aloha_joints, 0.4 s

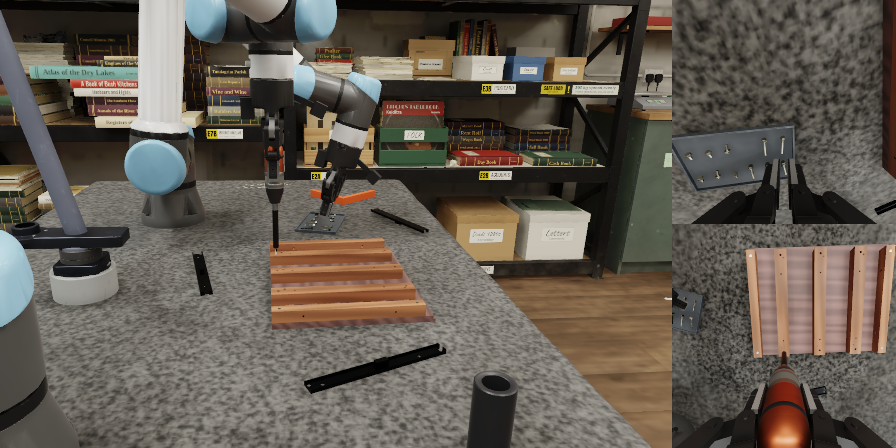R joints 50 12 99 111 90 50, 313 94 197, 0 -1 -100, 0 -100 1, 35. L joints -3 6 127 116 91 157, 425 310 60, -28 -1 -96, -32 -94 10, 8. Camera 337 -841 379, 9 95 -30, 100 -9 1
[-0.058, 0.103, 2.217, 2.030, 1.584, 2.743, 0.09, 0.877, 0.215, 1.724, 1.938, 1.569, 0.877, 0.41]

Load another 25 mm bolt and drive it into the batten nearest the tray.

[-0.058, 0.103, 2.217, 2.031, 1.584, 2.743, 0.11, 0.877, 0.224, 1.741, 1.965, 1.569, 0.877, 0.29]
